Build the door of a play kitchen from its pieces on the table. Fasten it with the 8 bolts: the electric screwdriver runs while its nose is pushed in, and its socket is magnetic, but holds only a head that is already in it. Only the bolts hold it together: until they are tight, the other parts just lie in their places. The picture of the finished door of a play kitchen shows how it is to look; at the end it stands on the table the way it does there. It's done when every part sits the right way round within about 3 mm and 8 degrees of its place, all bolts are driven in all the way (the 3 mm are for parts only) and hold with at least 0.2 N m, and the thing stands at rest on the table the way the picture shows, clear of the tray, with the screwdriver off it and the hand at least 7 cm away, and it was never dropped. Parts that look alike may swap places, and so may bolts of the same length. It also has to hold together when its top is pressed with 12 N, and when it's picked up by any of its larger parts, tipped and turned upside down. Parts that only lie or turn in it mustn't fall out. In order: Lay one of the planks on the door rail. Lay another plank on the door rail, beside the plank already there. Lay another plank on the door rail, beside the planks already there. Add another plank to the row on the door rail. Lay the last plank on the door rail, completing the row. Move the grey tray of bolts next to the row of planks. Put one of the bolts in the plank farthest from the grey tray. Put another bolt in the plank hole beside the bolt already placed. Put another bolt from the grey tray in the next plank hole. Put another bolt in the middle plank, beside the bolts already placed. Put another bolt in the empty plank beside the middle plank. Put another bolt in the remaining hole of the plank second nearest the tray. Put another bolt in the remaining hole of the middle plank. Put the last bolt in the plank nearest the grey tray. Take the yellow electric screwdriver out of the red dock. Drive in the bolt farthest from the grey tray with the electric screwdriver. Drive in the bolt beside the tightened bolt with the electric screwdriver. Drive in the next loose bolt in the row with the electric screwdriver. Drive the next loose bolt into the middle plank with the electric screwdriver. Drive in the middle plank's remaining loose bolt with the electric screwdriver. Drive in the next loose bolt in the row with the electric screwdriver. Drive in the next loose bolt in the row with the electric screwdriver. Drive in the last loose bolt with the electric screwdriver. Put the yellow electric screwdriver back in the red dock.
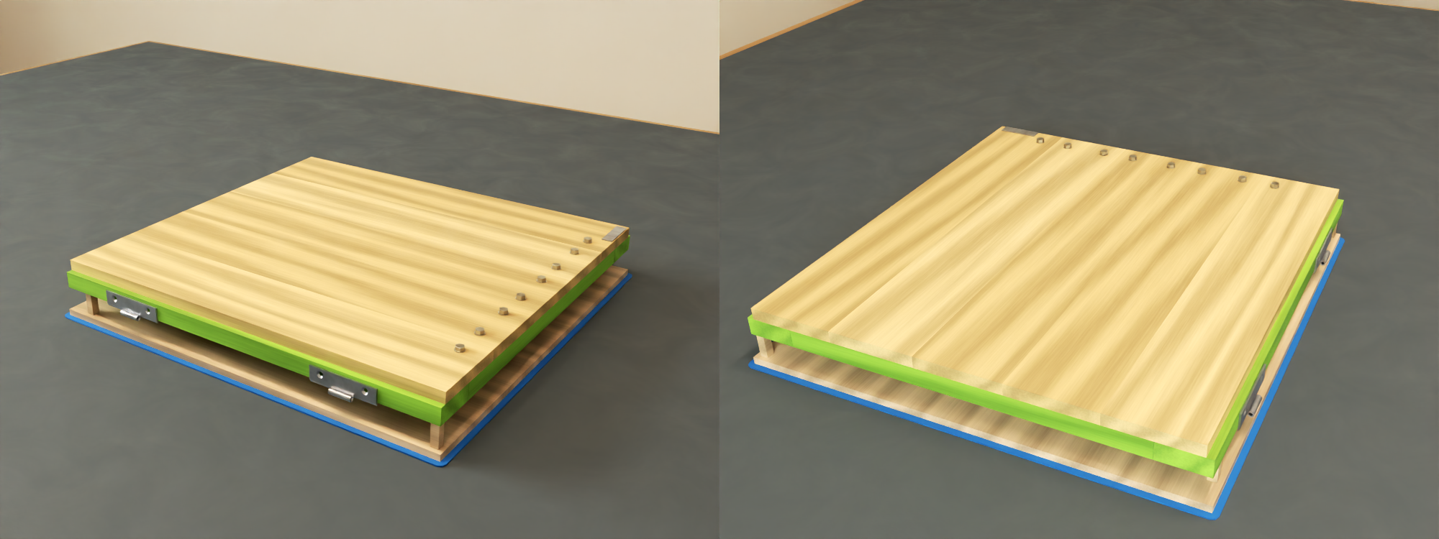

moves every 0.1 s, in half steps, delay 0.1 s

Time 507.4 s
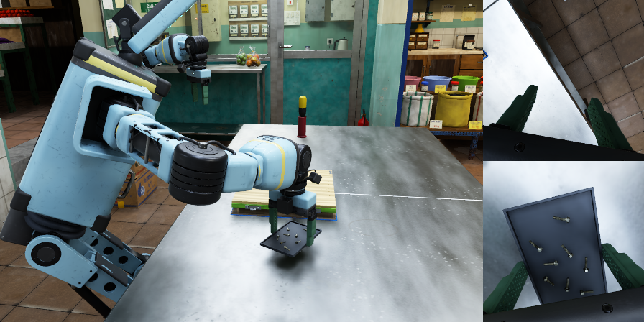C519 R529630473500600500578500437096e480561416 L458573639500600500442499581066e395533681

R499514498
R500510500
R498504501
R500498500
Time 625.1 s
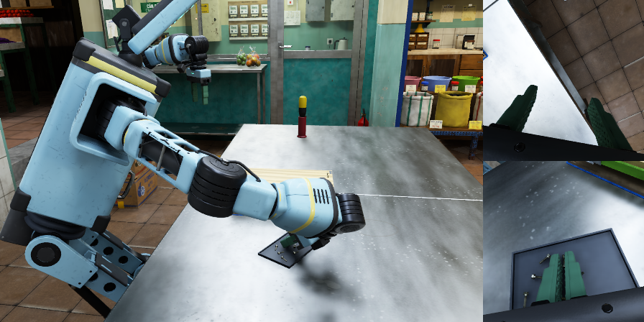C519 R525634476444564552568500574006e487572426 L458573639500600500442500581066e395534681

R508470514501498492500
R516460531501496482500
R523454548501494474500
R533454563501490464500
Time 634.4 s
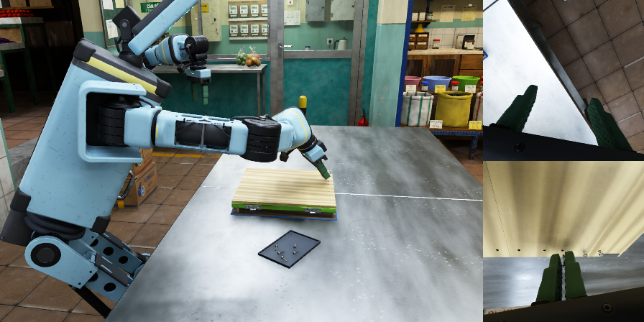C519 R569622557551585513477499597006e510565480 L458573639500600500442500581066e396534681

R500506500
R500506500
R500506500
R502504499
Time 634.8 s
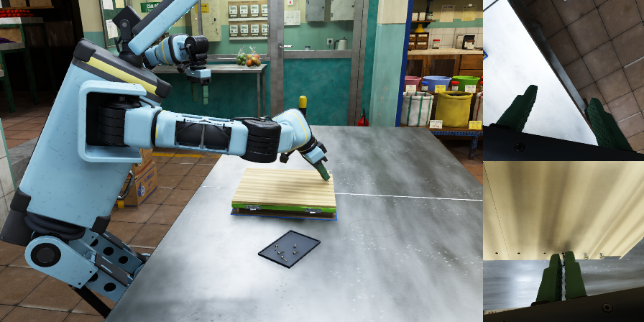C519 R569623557551585513477499597006e510566480 L458573639500600500442500581066e396534681

R500504500
R500504500
R500504500
R500504500
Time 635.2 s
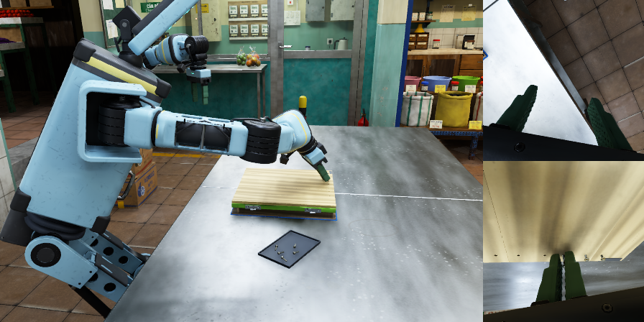C519 R569624557551585513477499597006e510566480 L458573639500600500442500581066e396534681

hold
R500502500
hold
hold
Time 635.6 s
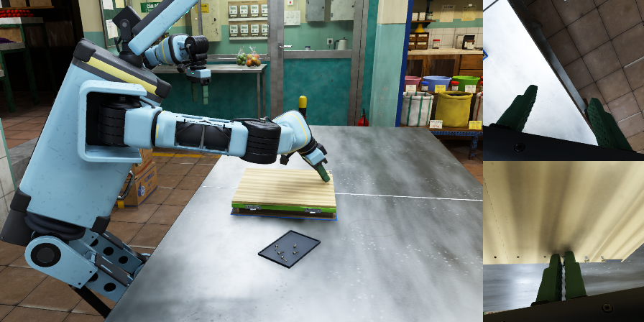C519 R569625557551585513477499597006e510566480 L458573639500600500442500581066e396534681

hold
hold
hold
hold
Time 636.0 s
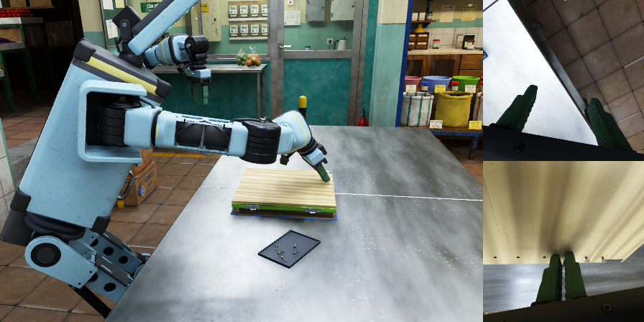C519 R569625557551585513477499597006e510566480 L458573639500600500442500581066e396534681

hold
hold
hold
hold
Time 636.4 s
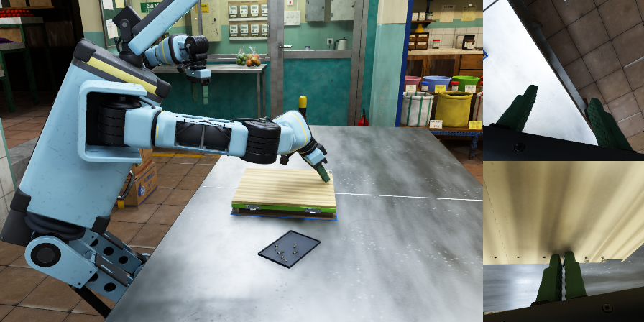C519 R569625557551585513477499597006e510566480 L458573639500600500442500581066e396534681

hold
hold
hold
hold
hold
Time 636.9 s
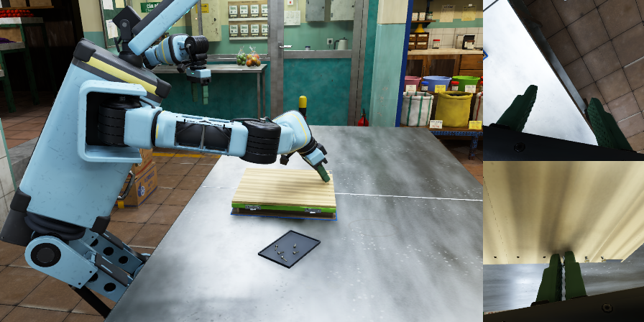C519 R569625557551585513477499597006e510566480 L458573639500600500442500581066e396534681

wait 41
R500500500498500501514
R500500500498500501507
hold
hold
hold
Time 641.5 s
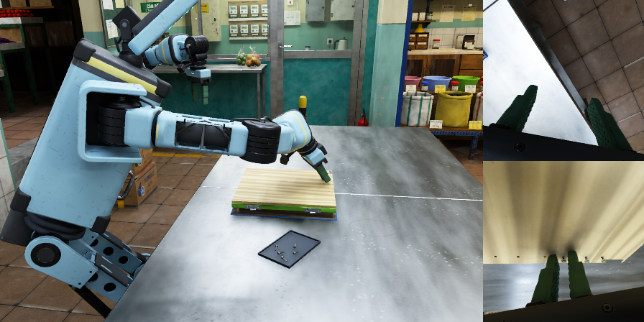C519 R569625557551585512477500597013e510566481 L458573639500600500442500581066e396534681

hold
hold
hold
hold
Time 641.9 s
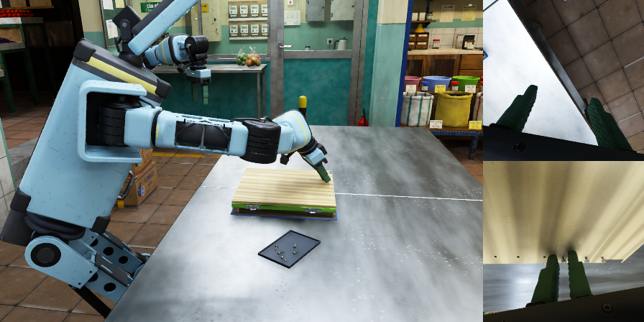C519 R569625557551585512477500597013e510566481 L458573639500600500442500581066e396534681

hold
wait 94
R500496500
R500492500502500499505
R498484494504502499500
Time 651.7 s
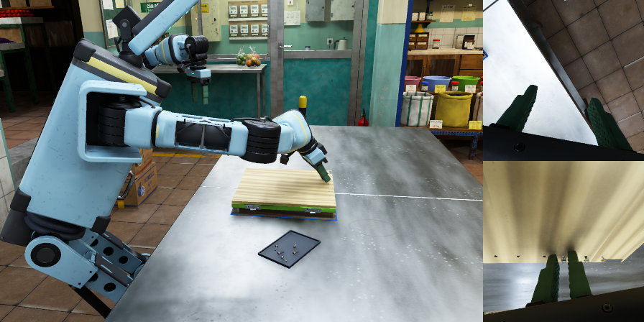C519 R569624557551585512477499597014e510566481 L458573639500600500442500581066e396534681

R495476486507506502500
R488466471516516505500
R482462456526524508500
R474464439535532513500
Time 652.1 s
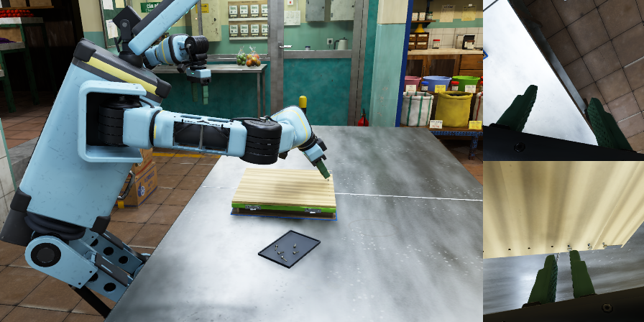C519 R567618553550585516486490598018e510564475 L458573639500600500442500581066e396534681

R467470430543540517506
R465476424544542519500e468500394
R464480422544542522500
R464484422545542526500
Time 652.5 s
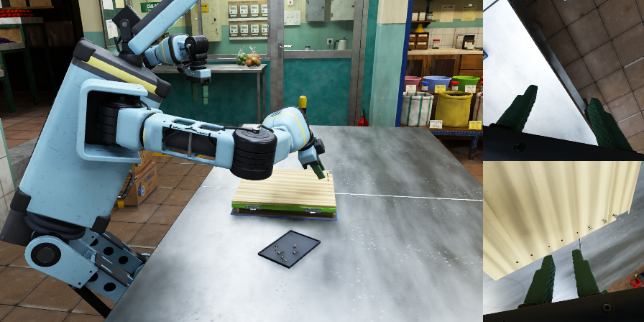C519 R560611537546584529517460590024e505564453 L458573639500600500442500581066e395534681

R464492422543542527500
R464494422542542529500
R464498422543540530500
R464504422543540533500
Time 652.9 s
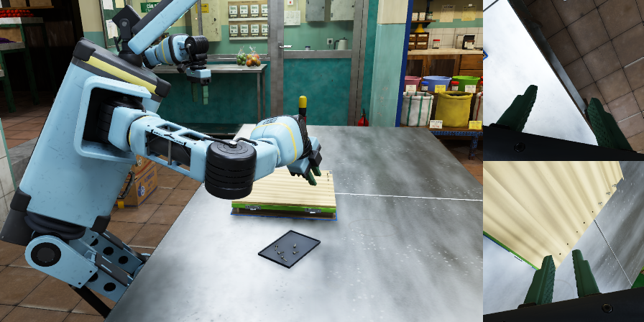C519 R552609520540581543553442562024e494565432 L458573639500600500442500581066e395534681

R463508421539540535500
R463510421538538537500
R464514422539536538500
R465520421537536539500
